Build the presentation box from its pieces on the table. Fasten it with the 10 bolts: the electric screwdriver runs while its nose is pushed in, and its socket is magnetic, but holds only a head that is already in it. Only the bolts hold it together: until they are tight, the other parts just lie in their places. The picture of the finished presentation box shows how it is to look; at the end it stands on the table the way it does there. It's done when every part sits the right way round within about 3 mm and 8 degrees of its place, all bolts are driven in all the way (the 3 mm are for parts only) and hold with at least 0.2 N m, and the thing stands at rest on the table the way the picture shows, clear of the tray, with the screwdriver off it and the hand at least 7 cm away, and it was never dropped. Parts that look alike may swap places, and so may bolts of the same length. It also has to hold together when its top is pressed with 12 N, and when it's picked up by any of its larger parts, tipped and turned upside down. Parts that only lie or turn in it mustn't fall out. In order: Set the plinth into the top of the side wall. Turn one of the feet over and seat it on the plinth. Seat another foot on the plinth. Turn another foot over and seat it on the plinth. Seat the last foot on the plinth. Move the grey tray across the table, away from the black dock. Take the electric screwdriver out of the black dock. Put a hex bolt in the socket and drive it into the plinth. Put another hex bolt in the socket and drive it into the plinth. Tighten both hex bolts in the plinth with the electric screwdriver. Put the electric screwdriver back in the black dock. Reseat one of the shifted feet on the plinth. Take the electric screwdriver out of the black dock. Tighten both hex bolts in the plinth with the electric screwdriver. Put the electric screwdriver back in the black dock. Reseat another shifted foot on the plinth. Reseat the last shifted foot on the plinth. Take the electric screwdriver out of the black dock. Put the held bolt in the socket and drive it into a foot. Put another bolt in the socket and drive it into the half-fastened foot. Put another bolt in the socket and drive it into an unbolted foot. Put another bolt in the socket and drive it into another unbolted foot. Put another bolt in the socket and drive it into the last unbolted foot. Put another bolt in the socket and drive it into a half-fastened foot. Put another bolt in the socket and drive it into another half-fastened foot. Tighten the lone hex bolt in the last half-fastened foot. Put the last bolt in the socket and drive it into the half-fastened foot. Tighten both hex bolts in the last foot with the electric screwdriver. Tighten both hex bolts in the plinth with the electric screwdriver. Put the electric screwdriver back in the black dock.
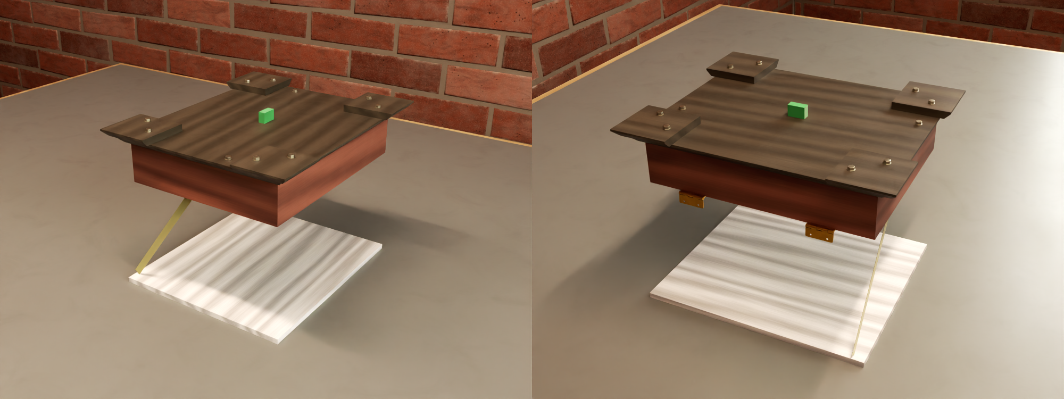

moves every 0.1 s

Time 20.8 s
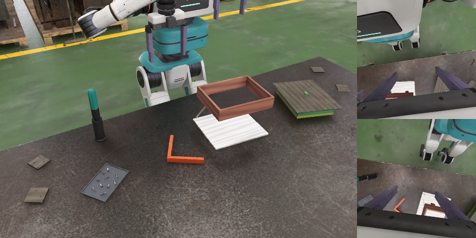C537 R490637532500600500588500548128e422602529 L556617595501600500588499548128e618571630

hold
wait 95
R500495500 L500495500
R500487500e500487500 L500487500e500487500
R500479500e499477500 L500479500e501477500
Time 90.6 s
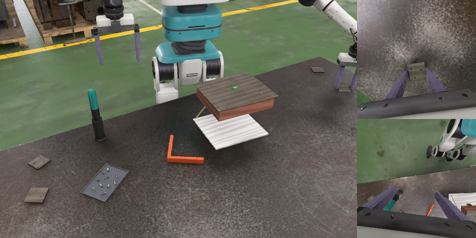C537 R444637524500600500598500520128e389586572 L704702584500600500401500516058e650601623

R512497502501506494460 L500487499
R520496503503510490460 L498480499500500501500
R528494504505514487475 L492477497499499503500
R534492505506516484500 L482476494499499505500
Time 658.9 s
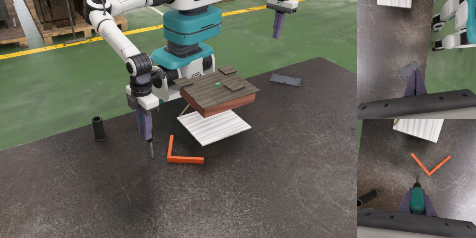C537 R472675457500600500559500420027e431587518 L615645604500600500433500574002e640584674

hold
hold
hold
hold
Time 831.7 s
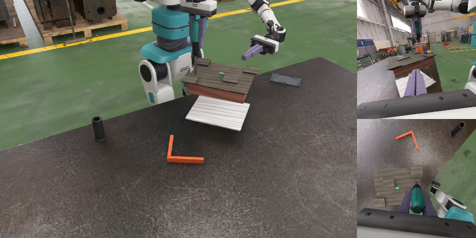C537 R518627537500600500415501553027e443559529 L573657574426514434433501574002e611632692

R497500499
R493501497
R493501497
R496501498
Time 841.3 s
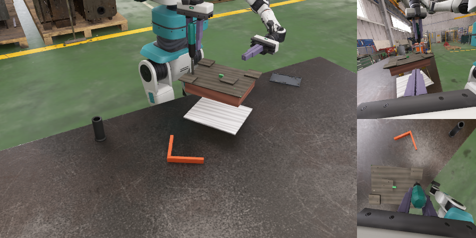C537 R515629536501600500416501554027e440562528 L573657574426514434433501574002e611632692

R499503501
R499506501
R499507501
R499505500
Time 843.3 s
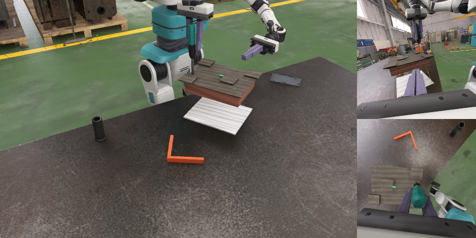C537 R515629537501600499416501554027e440562528 L573657575426514434433501574002e611632692

R499498500
R499498500
hold
hold
hold
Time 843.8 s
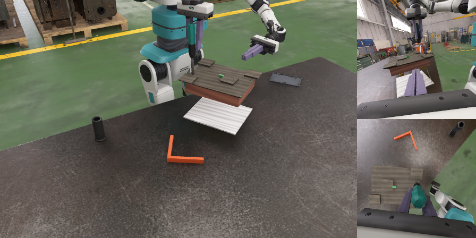C537 R515629536501600500416501554027e440562528 L573657574426514434433501574002e611632692

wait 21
R499498500
R499496500
R499493501
R500490501
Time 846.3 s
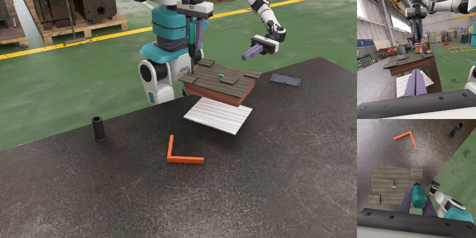C537 R515628537500600500416500554027e440562529 L573657574426514434433501574002e611632692

R501489500
R501489499
R500491499
R499493500
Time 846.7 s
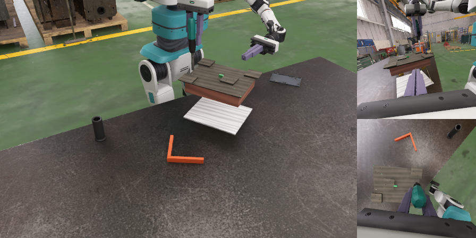C537 R515624536500600500416500554027e440560529 L573657574426514434433501574002e611632692

hold
hold
hold
hold
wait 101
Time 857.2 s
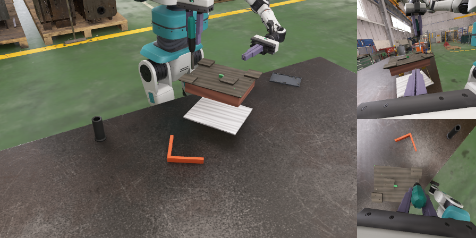C537 R515623536500600500416500554027e440560529 L573657574426514434433501574002e611632692

R500498500 L500498500
R500496500 L500493500
R500493501 L501485500
R500490501 L501476501
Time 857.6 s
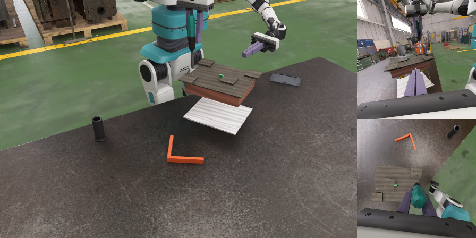C537 R515621537500600500416500554027e440560529 L574652574427514434433501574002e612631692

R500487501 L502471504501500499500
R499486500 L506473509503500496500
R499488500 L512479515506500493500
R500492500 L518488523510501490500
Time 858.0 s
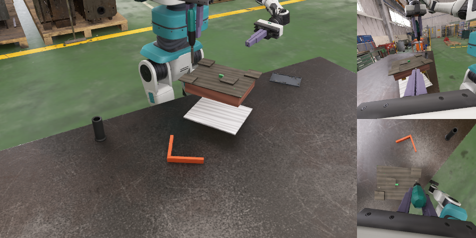C537 R514616537500600500416500554027e440558530 L577642580428525435433501574002e616621697

L524494529513501487500
L530496534514500485500
R500499500 L531496537515500484500
L530497537515501483500
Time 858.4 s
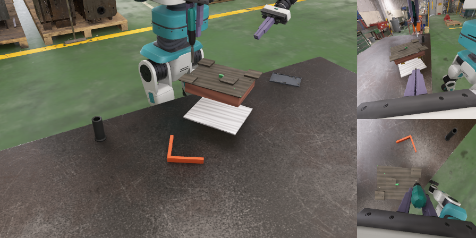C537 R515616537500600500416500554027e441558530 L590640595438554443433500574002e619606706

L529497537515501483500
L528497536515501484500
L529496536516500484500
L530495538516500483500
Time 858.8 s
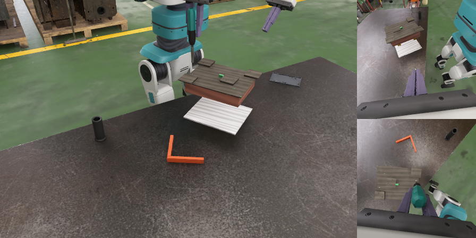C537 R515616537500600500416500554027e441558530 L603638611455580459433500574002e619597711

L530495539515501483500
L531494538515501484500
L532494538516501484500
L532493537516500483500
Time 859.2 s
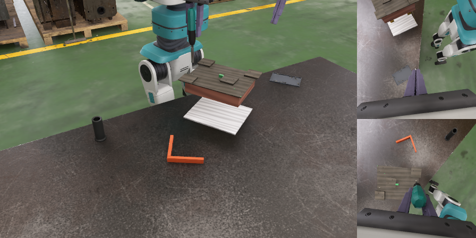C537 R515616537500600500416500554027e441558530 L617636628477595479433500574002e619593713

L530492536516500484500
L527493533514501486500
L522494527511501488500
L514496518508501492500e500495500
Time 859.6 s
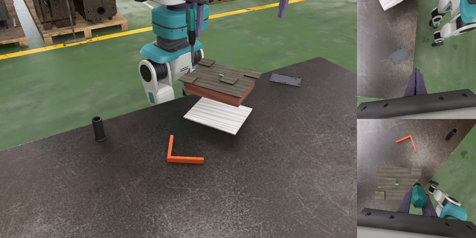C537 R515616537500600500416500554027e441558530 L628632641497600497433500574002e619591713

L507498510505500496500
L503500504
hold
hold
hold
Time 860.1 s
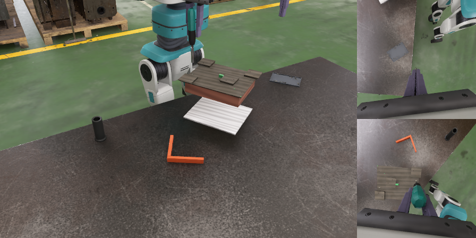C537 R515616537500600500416500554027e440557530 L630632643499600500433499574002e619590713

hold
R499499500 L500500498500501499500 B500500494
R493499499499502500500 L499500492500502499500 B500500480
R483499497500504500500 L498500481500504500500 B500500463
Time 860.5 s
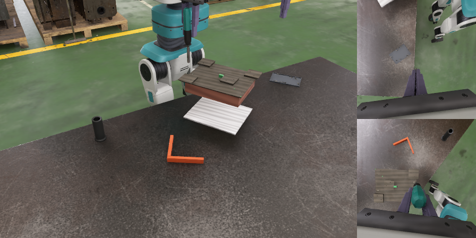C537 R508615536500600499419500559027e436557531 L629632635500600500438500578002e621590708

R476499497500506500500 L496499473501506500500 B500500448
R475500498500506500500 L495499472501506500500 B500500439
R480499500500505500500 L495500477500505499500 B500500436
R489499502 L496500487 B500500439
